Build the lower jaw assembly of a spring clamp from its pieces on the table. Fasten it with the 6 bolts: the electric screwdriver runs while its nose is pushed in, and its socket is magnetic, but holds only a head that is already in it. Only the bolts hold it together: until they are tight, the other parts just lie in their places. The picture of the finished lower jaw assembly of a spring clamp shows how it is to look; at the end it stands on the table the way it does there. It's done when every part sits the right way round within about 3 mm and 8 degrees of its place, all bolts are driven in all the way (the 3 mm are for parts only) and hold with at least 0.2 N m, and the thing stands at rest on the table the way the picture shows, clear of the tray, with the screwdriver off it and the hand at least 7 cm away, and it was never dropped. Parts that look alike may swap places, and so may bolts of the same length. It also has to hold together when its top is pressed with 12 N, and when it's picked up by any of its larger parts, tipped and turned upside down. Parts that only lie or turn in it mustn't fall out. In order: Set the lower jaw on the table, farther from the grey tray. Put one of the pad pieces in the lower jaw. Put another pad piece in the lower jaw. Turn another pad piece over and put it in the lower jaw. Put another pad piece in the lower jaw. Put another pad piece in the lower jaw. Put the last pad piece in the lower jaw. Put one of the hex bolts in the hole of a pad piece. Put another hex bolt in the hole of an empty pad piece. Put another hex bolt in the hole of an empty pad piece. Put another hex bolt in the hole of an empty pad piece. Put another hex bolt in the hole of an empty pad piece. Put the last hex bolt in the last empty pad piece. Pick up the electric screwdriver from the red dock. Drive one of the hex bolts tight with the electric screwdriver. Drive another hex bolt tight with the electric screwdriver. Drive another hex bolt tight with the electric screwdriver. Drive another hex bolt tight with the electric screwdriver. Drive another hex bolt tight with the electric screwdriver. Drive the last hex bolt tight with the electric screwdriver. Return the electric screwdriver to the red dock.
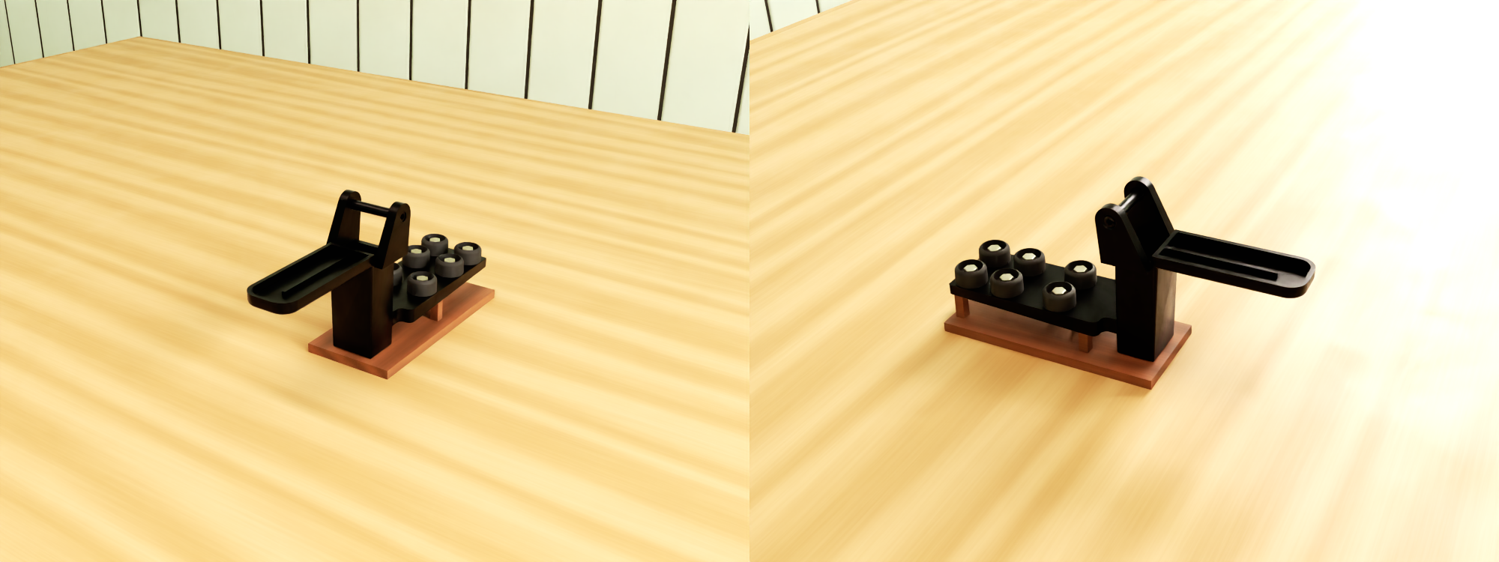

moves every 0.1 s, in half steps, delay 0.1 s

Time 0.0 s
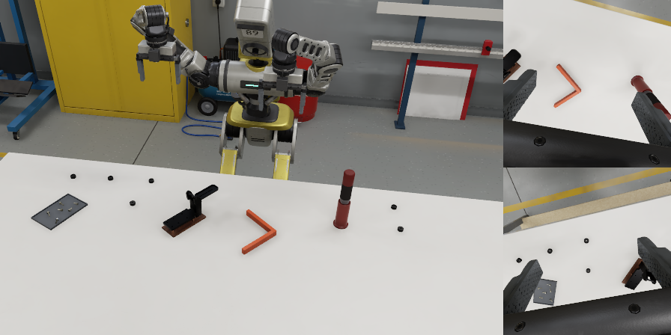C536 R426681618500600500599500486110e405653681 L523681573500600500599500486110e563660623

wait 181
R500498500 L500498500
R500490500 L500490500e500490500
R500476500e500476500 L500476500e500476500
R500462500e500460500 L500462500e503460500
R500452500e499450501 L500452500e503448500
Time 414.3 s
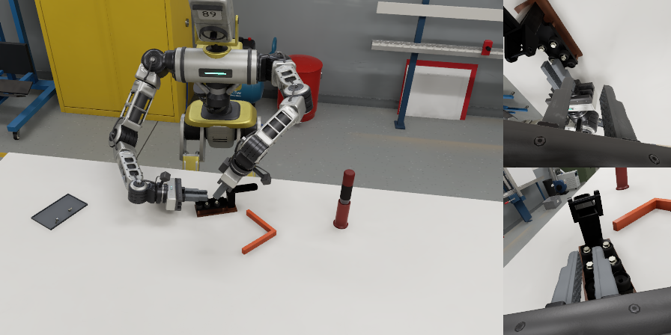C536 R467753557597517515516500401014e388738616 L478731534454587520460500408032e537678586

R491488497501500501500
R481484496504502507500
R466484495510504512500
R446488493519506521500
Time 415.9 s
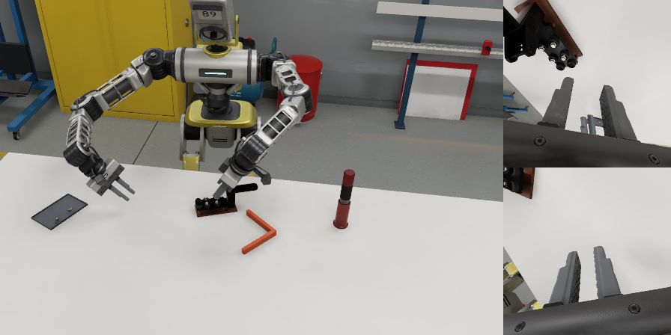C536 R403750552558581508437550440017e360710618 L478731534454587520460500408032e537678586

R405502488515542539500
R409504486514542538500
R409506483513544536500
R409508486510544536500
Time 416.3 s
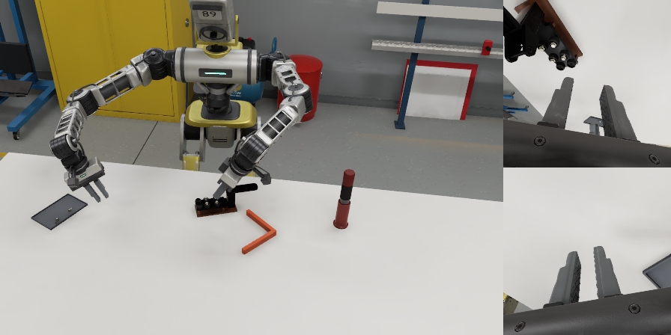C536 R382751549534594504410534471017e357704618 L478731534454587520460500408032e537678586

R409508492505544535500
R414508496501542534500
R423510497500536530500
R443514496501528523500
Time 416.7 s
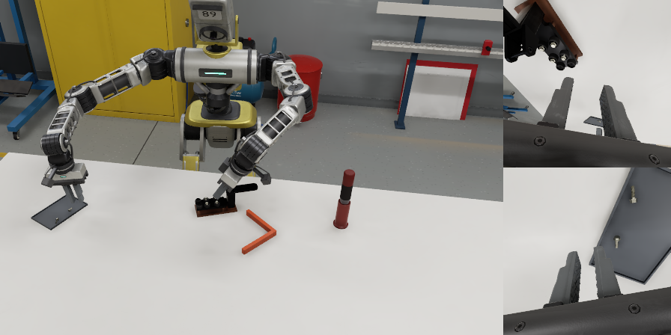C536 R362753547509600501401509504017e356700619 L478731534454587520460500408032e537678586

R465514497500518514500
R483510498499508507500
R494506500
hold
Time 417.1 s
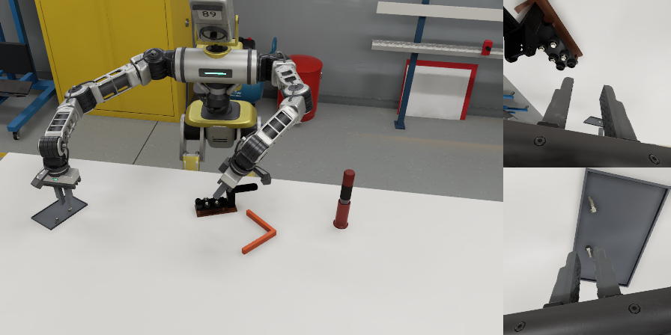C536 R355755547500600500401500516017e356700619 L478731534454587520460500408032e537678586

R500500500500500500500
R500500500
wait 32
R500504500
R501508499
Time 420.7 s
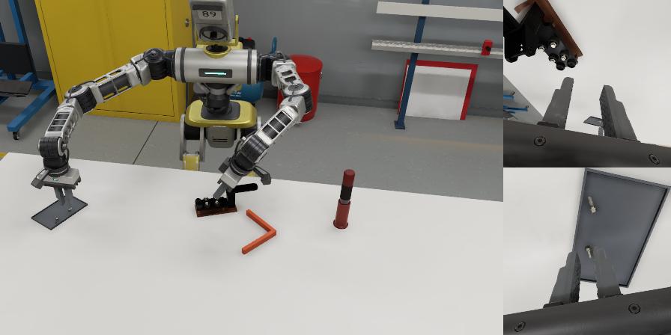C536 R355755547500600500401500516017e356700619 L478731534454587520460500408032e537678586

R501514499
R501518501
R500520503
R500522500
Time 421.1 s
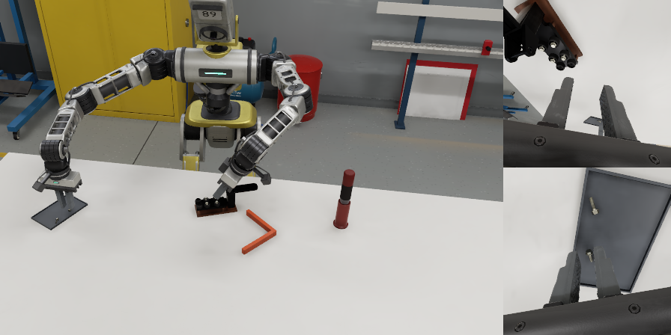C536 R355759547500600500401500516017e356701619 L478731534454587520460500408032e537678586

R501520499
R500516500
R499510501
R500506500
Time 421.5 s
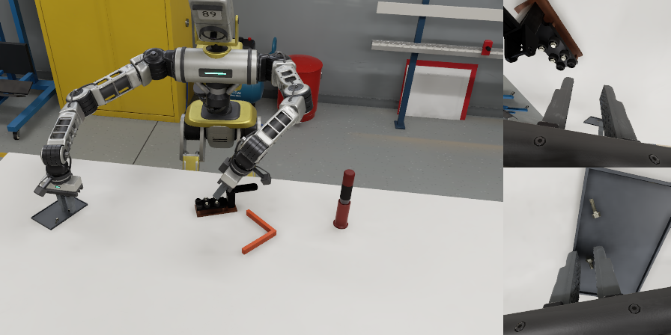C536 R355763547500600500401500516017e357703619 L478731534454587520460500408032e537678586

hold
hold
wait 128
R500500500500500500483
hold
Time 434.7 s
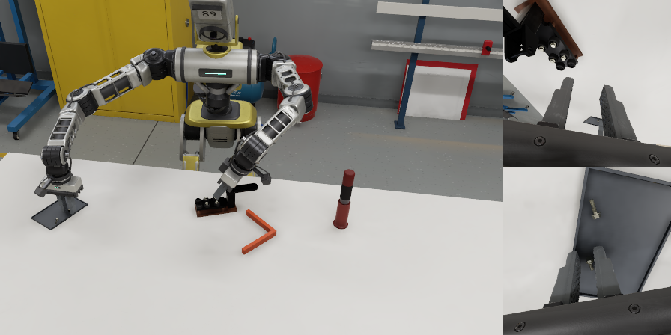C536 R356763547500600500401500516017e357703619 L478731534454587520460500408032e537678586

hold
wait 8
R499496499
R501488499
R510480498500496497500
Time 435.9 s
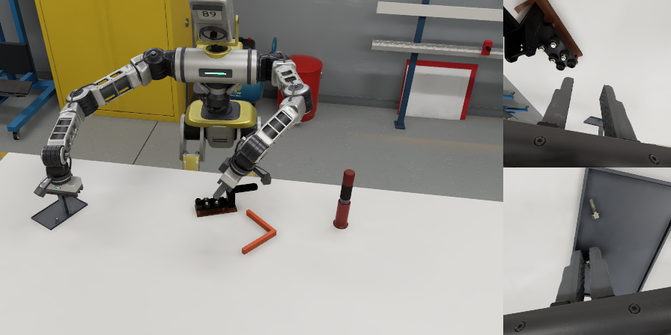C536 R355763547500600500401500516008e357703619 L478731534454587520460500408032e537678586

R520474499501490493500
R537472502501480484500
R555474505499470477500
R575480505499462472500
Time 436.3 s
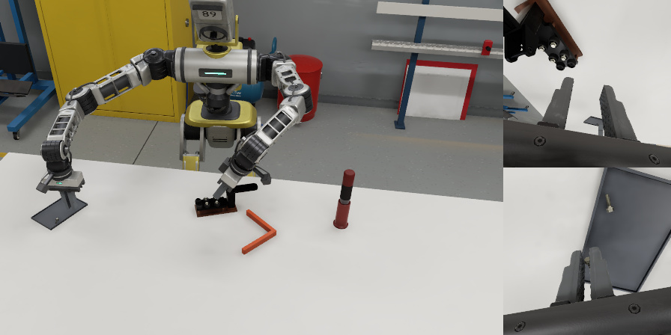C536 R360758547506600501401506508008e356702618 L478731534454587520460500408032e537678586

R591486503498456468500
R598488501493454463500
R598488501492454462500
R595490504487454461500
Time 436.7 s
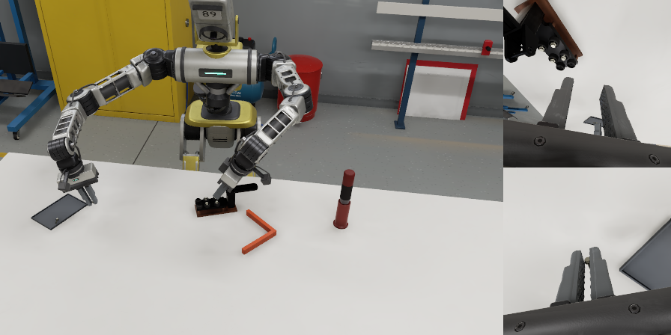C536 R379754547529596503408529476008e358703617 L478731534454587520460500408032e537678586

R595492504485456461500
R592490504482458461500
R595488504479460461500
R595490504476462461500
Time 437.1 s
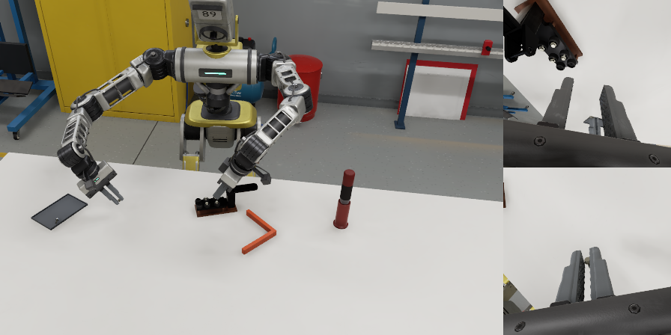C536 R400752548554584507434548443008e361708615 L478731534454587520460500408032e537678586

R595492504475464460500
R596490502470466459500
R599488500468468459500
R600488501468472459500
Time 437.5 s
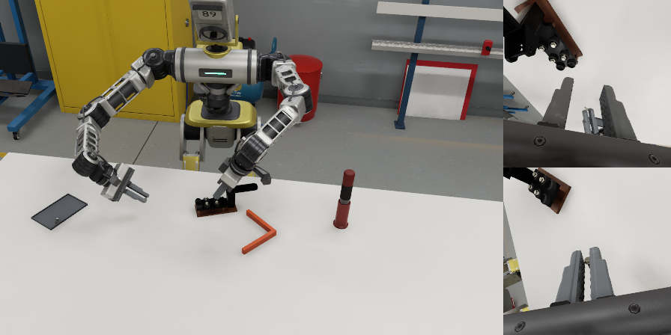C536 R422749548575565510469549418008e367715613 L478731534454587520460500408032e537678586

R599490502466474457500
R593490503463476457500
R588490503462480459500
R578494505465484464500
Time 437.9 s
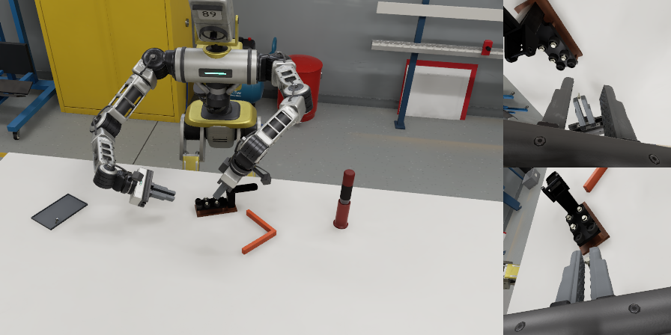C536 R444747548590542513501529404008e377724611 L478731534454587520460500408032e537678586

R569498505469488468500
R552506503477492475500
R534516502485496484500
R517518499
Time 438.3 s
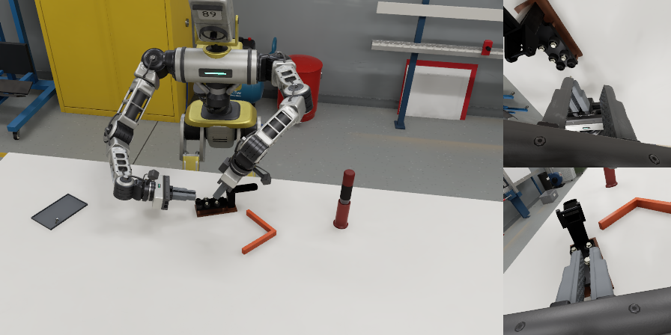C536 R459746549596522515514504401008e387731610 L478731534454587520460500408032e537678586

R506516500499500499500
R500514500
R499512501
hold
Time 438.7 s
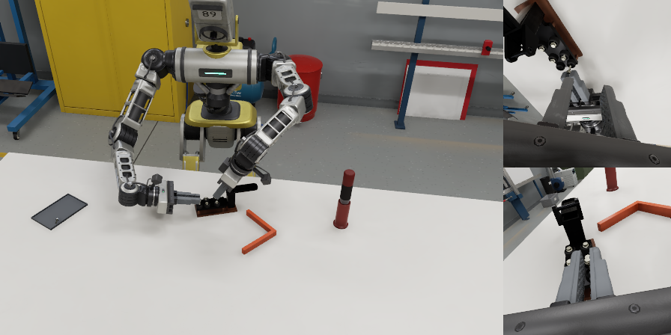C536 R461750549597519515515500401008e390733610 L478731534454587520460500408032e537678586

R500502500
hold
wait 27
R500502500
R499502499
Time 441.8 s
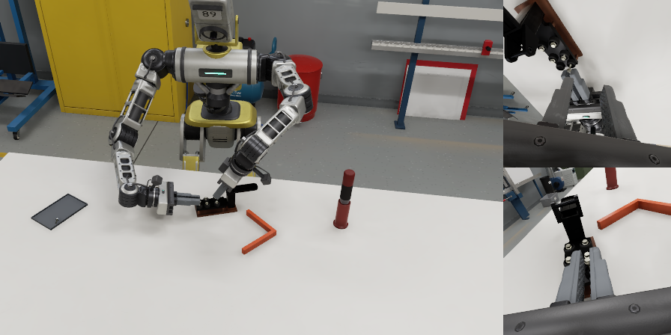C536 R461751549597519515515501401008e390733610 L478731534454587520460500408032e537678586

R499502499
R501502499
hold
R501502499
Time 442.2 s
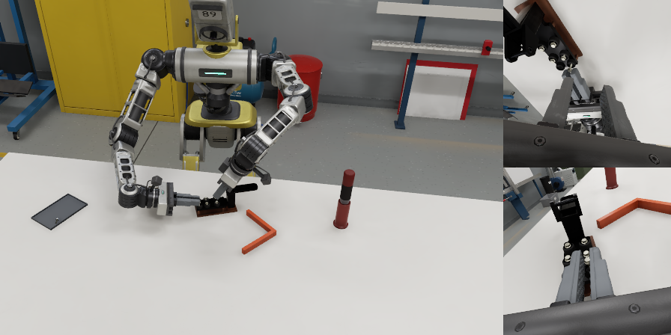C536 R461751549597519515515501401008e390733610 L478731534454587520460500408032e537678586

R503502500
R504502501
R503502503
R499502504
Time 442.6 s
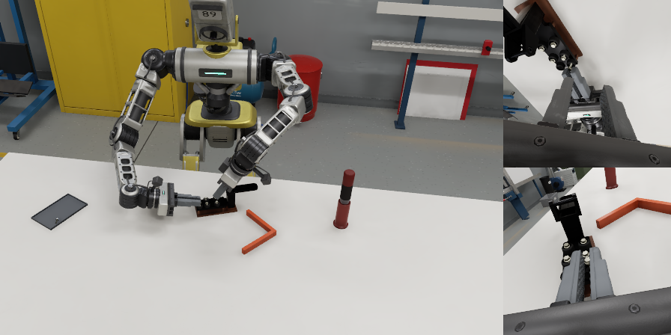C536 R462752549597519515515500401008e390733610 L478731534454587520460500408032e537678586

hold
R494502503
R494502500
R494502497500500500500
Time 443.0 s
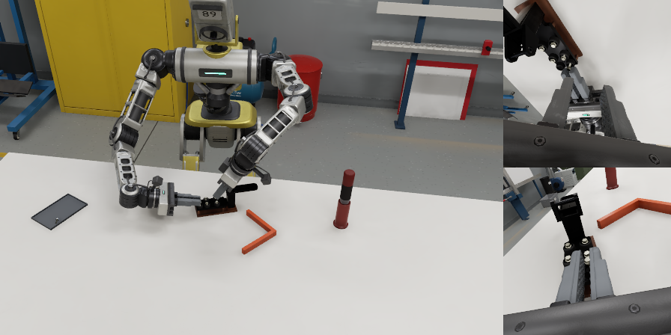C536 R461752549597519515515500401008e390733611 L478731534454587520460500408032e537678586

R498502496
R504500496
hold
R504500498
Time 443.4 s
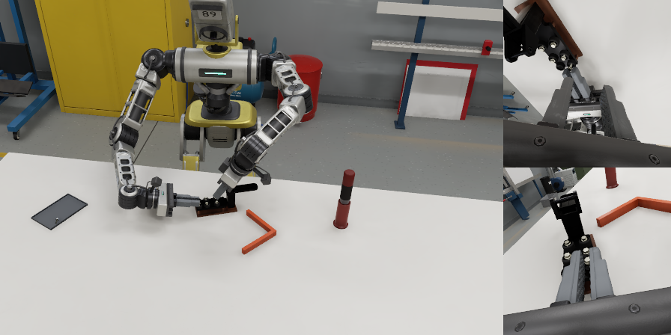C536 R461752549597519515515500401008e390733610 L478731534454587520460500408032e537678586

R503500500
R501498501
R499500504
R497502503
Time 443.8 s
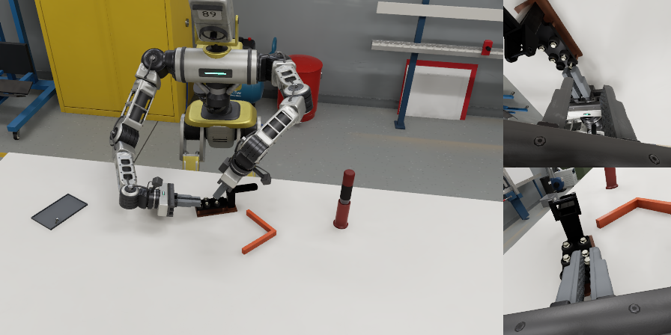C536 R462752549597519515515500401008e390733610 L478731534454587520460500408032e537678586

R497502500
R499502499
hold
hold
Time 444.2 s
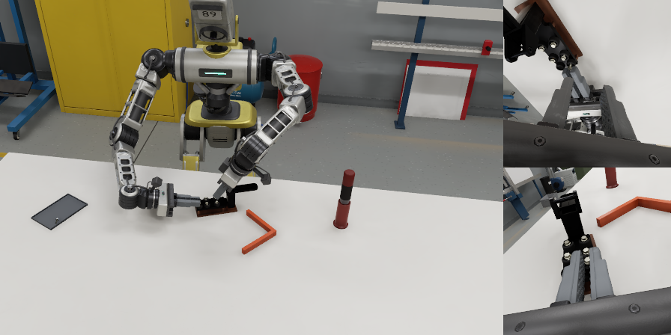C536 R461752549597519515515500401008e390733610 L478731534454587520460500408032e537678586

hold
hold
hold
hold
